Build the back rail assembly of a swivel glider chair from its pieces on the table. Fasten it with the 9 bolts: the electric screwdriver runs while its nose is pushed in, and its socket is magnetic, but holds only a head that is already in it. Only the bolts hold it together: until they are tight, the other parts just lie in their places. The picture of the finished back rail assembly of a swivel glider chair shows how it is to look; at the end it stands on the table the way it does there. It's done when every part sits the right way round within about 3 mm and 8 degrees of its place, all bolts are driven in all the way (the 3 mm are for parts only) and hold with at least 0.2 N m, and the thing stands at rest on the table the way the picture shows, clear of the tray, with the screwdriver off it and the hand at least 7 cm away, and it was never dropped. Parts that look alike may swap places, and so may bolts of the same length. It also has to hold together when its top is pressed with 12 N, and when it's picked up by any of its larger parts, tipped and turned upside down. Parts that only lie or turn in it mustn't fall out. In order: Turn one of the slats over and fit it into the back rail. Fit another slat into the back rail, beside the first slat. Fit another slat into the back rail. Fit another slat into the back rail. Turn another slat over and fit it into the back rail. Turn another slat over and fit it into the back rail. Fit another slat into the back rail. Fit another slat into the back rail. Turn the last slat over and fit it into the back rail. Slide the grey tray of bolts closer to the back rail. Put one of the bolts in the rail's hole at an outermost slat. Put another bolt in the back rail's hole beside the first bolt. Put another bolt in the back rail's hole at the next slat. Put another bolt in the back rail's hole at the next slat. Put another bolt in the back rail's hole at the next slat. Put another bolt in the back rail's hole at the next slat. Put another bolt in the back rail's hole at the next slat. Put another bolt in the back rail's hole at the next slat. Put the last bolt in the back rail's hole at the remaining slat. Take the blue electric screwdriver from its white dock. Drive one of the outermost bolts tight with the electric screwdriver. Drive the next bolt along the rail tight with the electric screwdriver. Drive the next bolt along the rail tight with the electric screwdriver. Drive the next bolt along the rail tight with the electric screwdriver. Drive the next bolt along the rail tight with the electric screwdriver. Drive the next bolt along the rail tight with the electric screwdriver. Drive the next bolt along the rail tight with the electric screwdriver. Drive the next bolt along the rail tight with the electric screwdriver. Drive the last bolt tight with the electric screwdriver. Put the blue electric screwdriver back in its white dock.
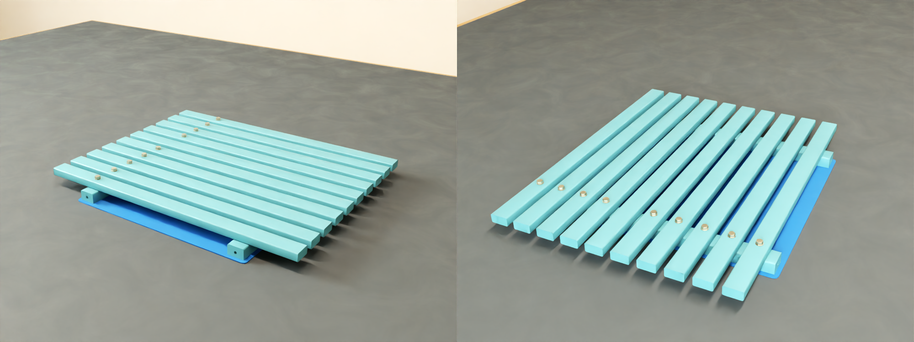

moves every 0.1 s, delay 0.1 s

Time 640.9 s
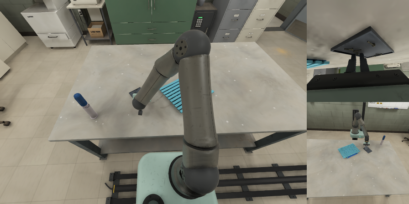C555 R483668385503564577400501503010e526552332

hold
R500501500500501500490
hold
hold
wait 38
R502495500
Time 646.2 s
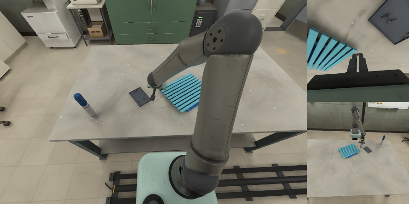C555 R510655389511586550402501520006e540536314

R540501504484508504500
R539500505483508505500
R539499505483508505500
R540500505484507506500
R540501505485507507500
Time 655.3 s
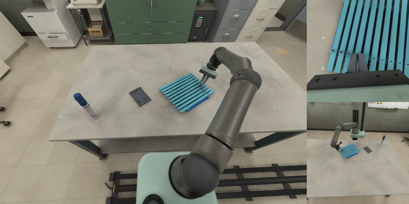C555 R584662398466585460424501565006e590589336

hold
hold
hold
hold
hold
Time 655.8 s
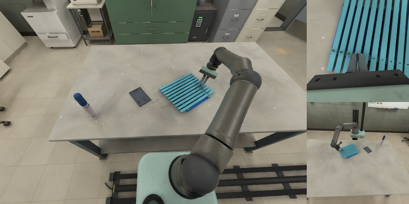C555 R584662398466585460424501565006e590589336

hold
hold
hold
hold
hold
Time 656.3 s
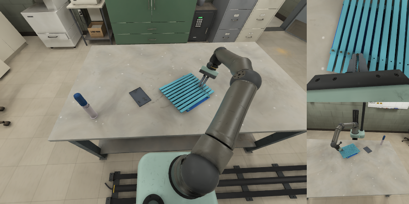C555 R584662398466585460424501565006e590589336

hold
hold
R500501500
R500499500
hold
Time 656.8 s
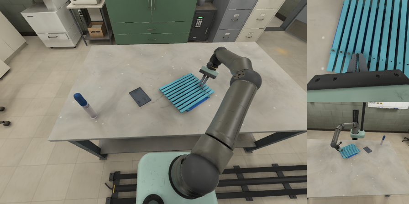C555 R584662398466585460424501565006e590589336

hold
hold
R501502500
hold
hold
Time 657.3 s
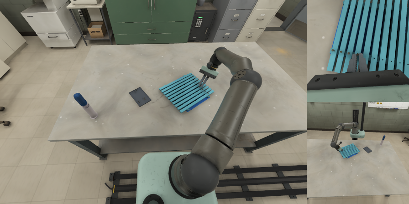C555 R584662398466585460424501565006e590589336

hold
hold
hold
hold
hold
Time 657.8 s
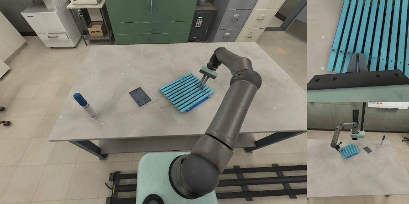C555 R584663398466585460424501565006e590589336

hold
hold
hold
hold
hold
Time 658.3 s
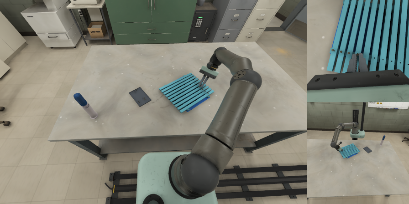C555 R584663398466585460424501565006e590589336

hold
hold
hold
hold
hold
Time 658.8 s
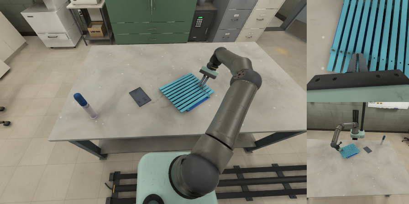C555 R584663398466585460424501565006e590589336

hold
hold
hold
hold
hold
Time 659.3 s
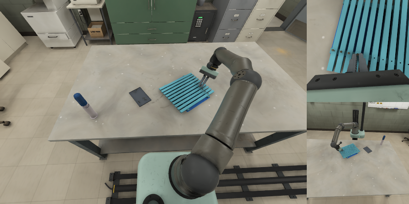C555 R584663398466585460424501565006e590589336

hold
hold
hold
hold
hold
hold
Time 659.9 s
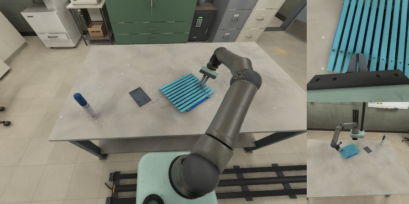C555 R584663398466585460424501565006e590589336

hold
R499501500
R499502500
R500502500
hold
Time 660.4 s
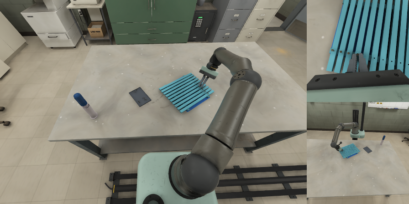C555 R584663398466585460424501565006e590589336

hold
hold
hold
hold
hold
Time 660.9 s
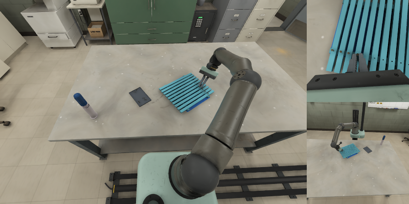C555 R584663398466585460424501565006e590589336

hold
hold
hold
hold
R500500500500500500514
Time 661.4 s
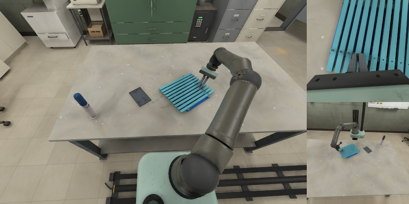C555 R584663398466585460424501565006e590589336

R500500500500500500507
hold
hold
hold
R500496500
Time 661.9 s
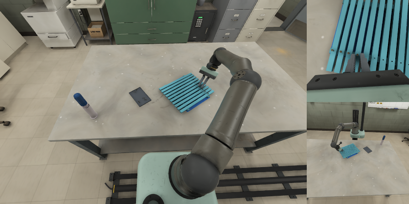C555 R584663398466585460424501565013e590589336

R500491501
R500489501
R500491500
R500494499
hold
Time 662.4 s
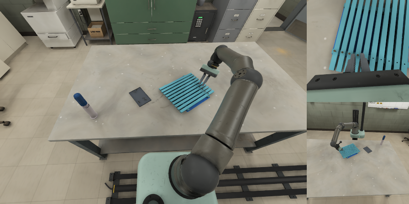C555 R584659398466585460424501565013e589588336

hold
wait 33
R500499500
R497494501
R492488501501501499500
R481486499504503497500
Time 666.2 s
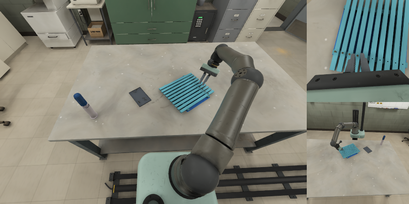C555 R583657398466585460424501566013e589587335

R471486497507505494504
R463491496509506491500
R459497497510508490500
R457500497511509489500e484462484
R457500497511509488500
